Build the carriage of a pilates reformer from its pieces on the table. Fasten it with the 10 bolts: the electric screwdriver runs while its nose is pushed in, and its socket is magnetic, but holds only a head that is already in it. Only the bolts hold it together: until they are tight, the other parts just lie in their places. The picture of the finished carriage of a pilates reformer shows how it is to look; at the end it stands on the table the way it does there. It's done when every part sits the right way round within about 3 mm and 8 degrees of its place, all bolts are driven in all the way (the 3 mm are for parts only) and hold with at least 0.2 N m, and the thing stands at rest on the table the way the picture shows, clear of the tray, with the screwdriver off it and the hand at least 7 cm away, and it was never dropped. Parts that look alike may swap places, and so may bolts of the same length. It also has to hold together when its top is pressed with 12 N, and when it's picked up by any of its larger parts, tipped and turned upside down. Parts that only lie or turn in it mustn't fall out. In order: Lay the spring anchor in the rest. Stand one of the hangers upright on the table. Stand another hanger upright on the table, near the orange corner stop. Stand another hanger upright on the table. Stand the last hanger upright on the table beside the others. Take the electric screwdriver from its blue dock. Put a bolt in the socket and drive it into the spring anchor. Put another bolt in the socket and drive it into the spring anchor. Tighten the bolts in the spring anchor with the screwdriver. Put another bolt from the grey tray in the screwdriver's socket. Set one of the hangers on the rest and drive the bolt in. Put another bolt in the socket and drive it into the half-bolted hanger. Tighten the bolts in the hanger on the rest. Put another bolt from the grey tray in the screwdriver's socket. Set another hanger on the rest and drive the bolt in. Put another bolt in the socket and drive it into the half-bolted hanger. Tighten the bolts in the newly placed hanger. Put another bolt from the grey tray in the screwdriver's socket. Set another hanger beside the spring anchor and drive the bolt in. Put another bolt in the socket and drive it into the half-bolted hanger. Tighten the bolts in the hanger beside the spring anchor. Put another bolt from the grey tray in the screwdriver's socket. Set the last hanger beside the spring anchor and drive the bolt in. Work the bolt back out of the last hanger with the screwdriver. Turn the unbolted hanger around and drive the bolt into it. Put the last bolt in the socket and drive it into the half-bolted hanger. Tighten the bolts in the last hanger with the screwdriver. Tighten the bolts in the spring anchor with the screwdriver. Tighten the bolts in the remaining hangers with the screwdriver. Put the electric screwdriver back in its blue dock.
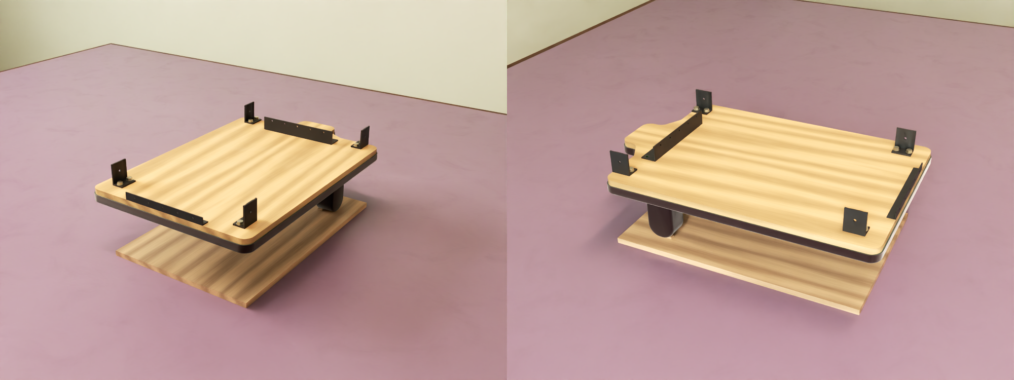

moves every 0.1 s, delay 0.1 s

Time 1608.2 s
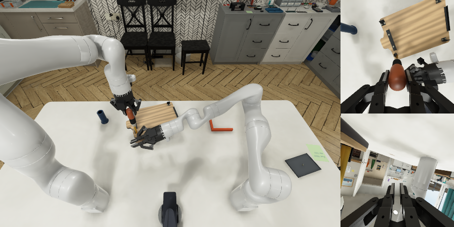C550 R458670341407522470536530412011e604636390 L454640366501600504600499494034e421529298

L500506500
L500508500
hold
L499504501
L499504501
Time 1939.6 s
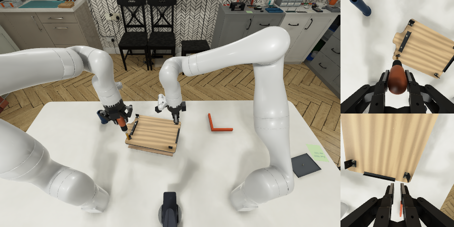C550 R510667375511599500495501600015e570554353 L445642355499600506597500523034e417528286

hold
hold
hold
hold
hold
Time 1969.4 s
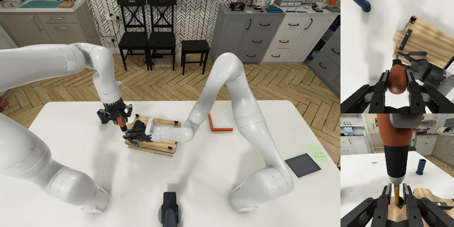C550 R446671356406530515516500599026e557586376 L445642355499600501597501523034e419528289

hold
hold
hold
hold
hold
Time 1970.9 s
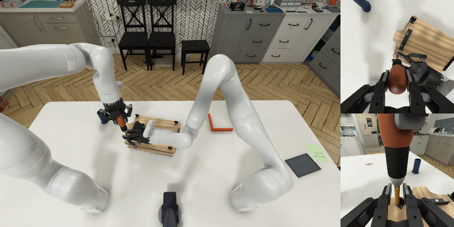C550 R446670356408530526527499596026e550586374 L445642355499600500597501523034e419528289

R500500500500511500500
R500500499500515500500
R499501498500517500500
R499501499500517500500
R499500500501518500500e461512479
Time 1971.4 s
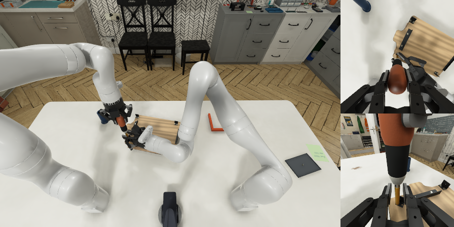C550 R446671355417530547549500587026e533588366 L445642355499600500597501523034e419528289

R500500500501518500500
R500501499500518500500
R499499500500518500500
R499500499500518500500
R499500499500518500500
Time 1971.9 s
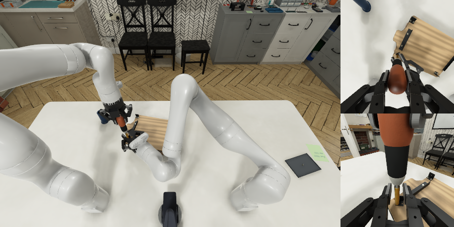C550 R446670355433530568571500570026e515593355 L445642355499600500597501523034e419528289

R499501499500515500500e476503473
R500500499501512500500
R500500500501508500500e489498484
hold
R500499500
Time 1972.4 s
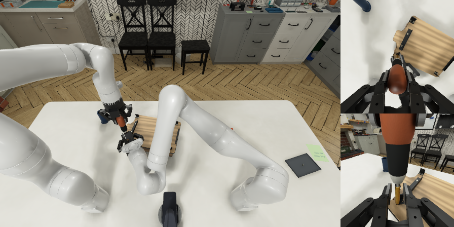C550 R446671355451530582586499552026e505595344 L445642355499600500597501523034e419528289

hold
hold
hold
hold
hold
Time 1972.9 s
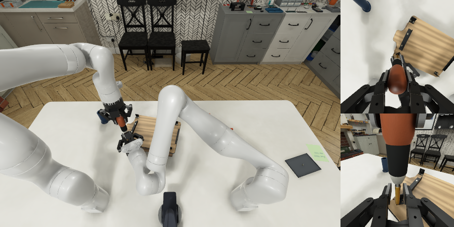C550 R446671355451530582586499551026e504595343 L445642355499600500597501523034e419528289

hold
hold
hold
hold
hold
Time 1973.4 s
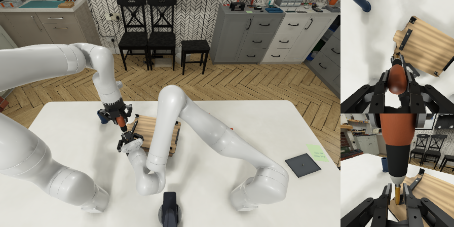C550 R446671355451530582586499551026e504595343 L445642355499600501597501523034e419528289

hold
hold
hold
hold
hold
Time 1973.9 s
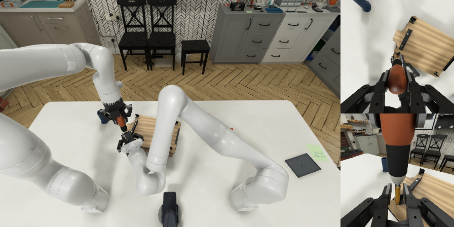C550 R446671355451530582586499551026e504595343 L445642355499600500597501523034e419528289

hold
hold
Re501493496
R501500500e501492495
hold
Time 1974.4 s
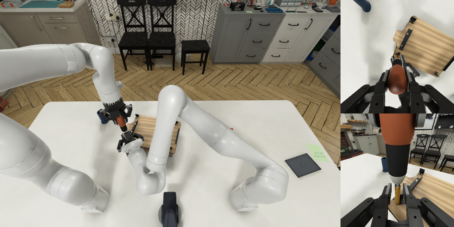C550 R446671355451530582586499551026e504594343 L445642355499600500597501523034e419528289

R500500500499500500500
hold
hold
R500500500500500500475
hold
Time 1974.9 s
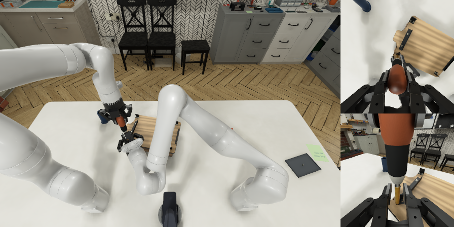C550 R446671355451530582586500551026e504593342 L445642355499600500597501523034e419528289

hold
hold
hold
hold
hold
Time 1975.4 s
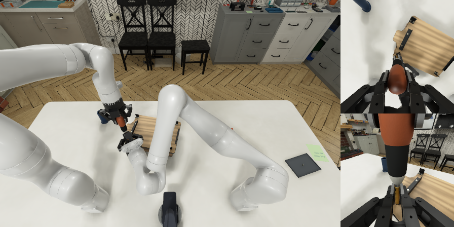C550 R446670355451530582586500551010e504593342 L445642355499600501597501523034e419528289

hold
hold
hold
hold
hold
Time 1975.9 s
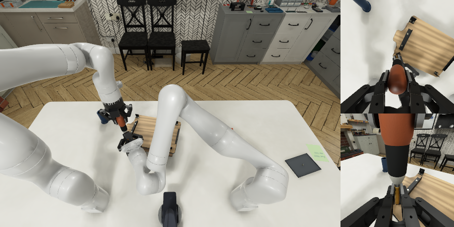C550 R446670355451530582586500551010e504592342 L445642355499600500597501523034e419528289

hold
hold
hold
hold
hold
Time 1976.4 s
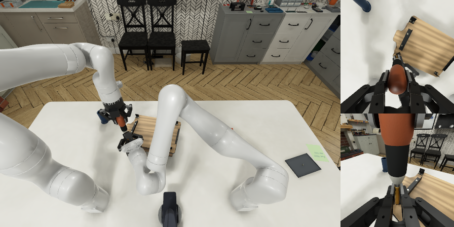C550 R446670355451530582586500551010e504592342 L445642355499600500597501523034e419528289

hold
hold
hold
hold
hold
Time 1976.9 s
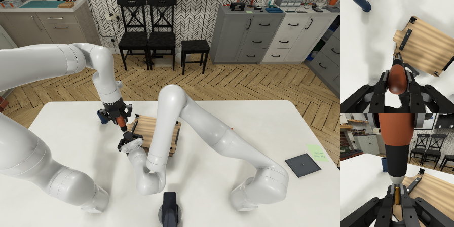C550 R446670355451530582586500551010e504593342 L445642355499600500597501523034e419528289

hold
hold
hold
hold
hold
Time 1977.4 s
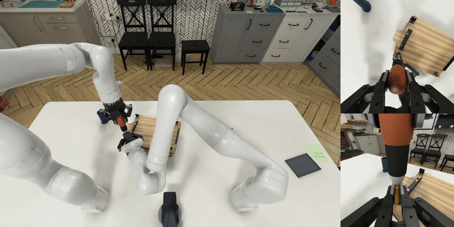C550 R446670355451530582586500551010e504593342 L445642355499600500597501523034e419528289

hold
hold
hold
hold
hold
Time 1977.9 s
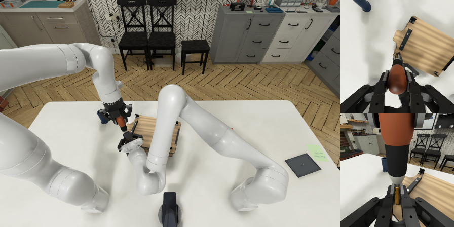C550 R446670355451530582586500551010e504592342 L445642355499600500597501523034e419528289

hold
hold
hold
hold
hold
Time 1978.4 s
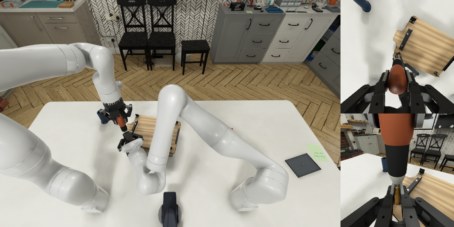C550 R446670355451530582586500551010e504593342 L445642355499600500597501523034e419528289

hold
hold
hold
hold
hold
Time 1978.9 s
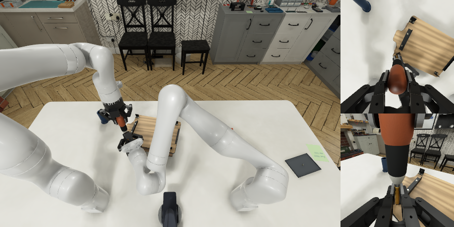C550 R446670355451530582586500551010e504593342 L445642355499600500597501523034e419528289

hold
R500501500500499500500
R500501500500497500500
R500501500500494500500
R500501500500491500500
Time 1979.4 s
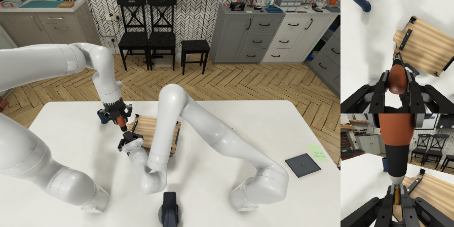C550 R446670355449530580584500554010e505592342 L445642355499600500597501523034e419528289

R500501500500489499500
R500500500500488499500
R501500500500488499500
R500500500500488499500
R500500500500489499500e519495517
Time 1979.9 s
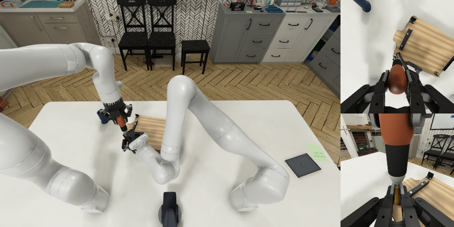C550 R446671355433530568571499570010e512588349 L445642355499600500597501523034e419528289

R500501500500489500500
R500501500500489500500
R500500500500489499500
R500500500500489499500
R501500500500492499500
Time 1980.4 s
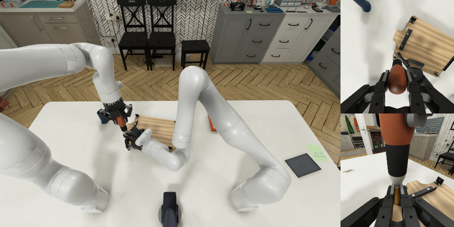C550 R446671355420530552554499584010e523586358 L445642355499600500597501523034e419528289

R501500499500495499500
hold
hold
hold
hold
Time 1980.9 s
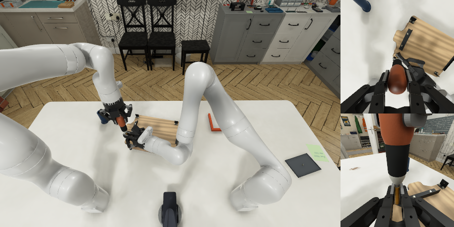C550 R446671355417530546549500587010e528584361 L445642355499600500597501523034e419528289

hold
hold
hold
hold
hold
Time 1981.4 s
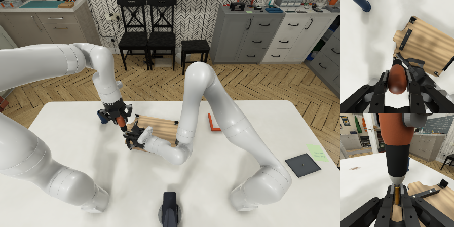C550 R446671355417530546549500587010e528584361 L445642355499600500597501523034e419528289

hold
hold
hold
hold
hold
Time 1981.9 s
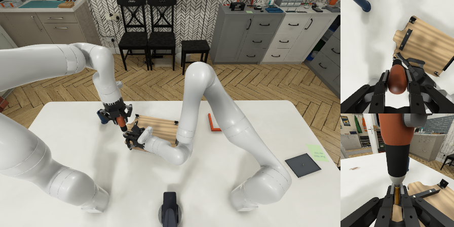C550 R447671355417530547549500587010e528584361 L445642355499600500597501523034e419528289

hold
hold
hold
hold
hold
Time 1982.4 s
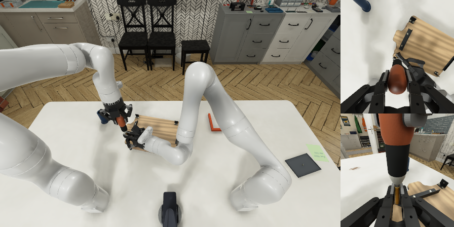C550 R447671355417530547549500587010e528584361 L445642355499600500597501523034e419528289

hold
hold
hold
hold
hold
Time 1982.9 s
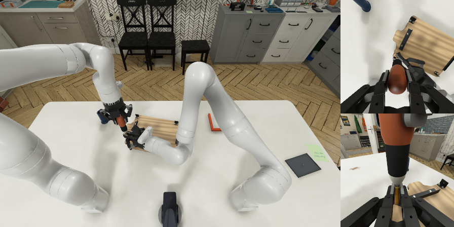C550 R447671355417530547549500587010e528584361 L445642355499600500597501523034e419528289

hold
hold
hold
hold
hold
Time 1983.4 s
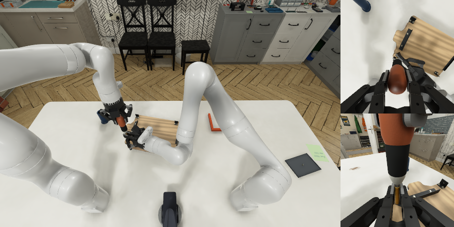C550 R447671355417530547549500587010e528584361 L445642355499600500597501523034e419528289

hold
hold
hold
hold
hold
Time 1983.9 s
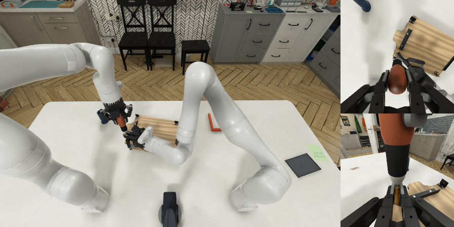C550 R447671355417530547549500587010e529584361 L445642355499600500597501523034e419528289

hold
hold
hold
hold
hold
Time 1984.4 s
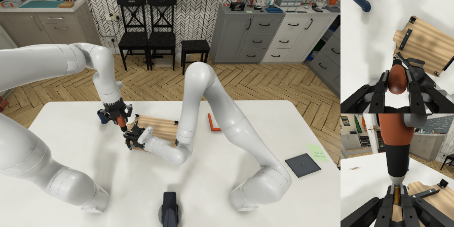C550 R447671355417530547549500587010e528584361 L445642355499600500597501523034e419528289

hold
hold
hold
hold
hold
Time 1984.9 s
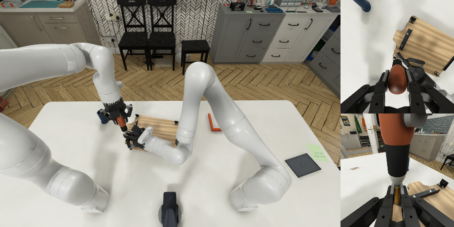C550 R447671355417530547549500587010e528584361 L445642355499600500597501523034e419528289

hold
hold
hold
hold
hold
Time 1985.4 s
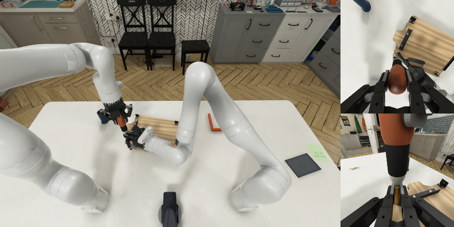C550 R447671355417530547549500587010e529584361 L445642355499600500597501523034e419528289

hold
hold
hold
hold
hold
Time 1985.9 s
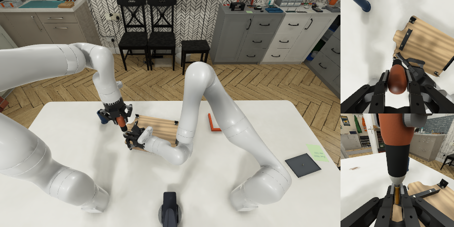C550 R447671355417530547549500587010e528584361 L445642355499600500597501523034e419528289

hold
hold
hold
hold
hold
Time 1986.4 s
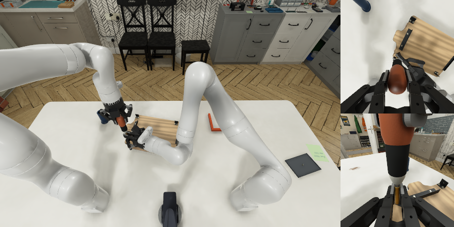C550 R447671355417530547549500587010e528584361 L445642355499600500597501523034e419528289

hold
hold
hold
hold
hold
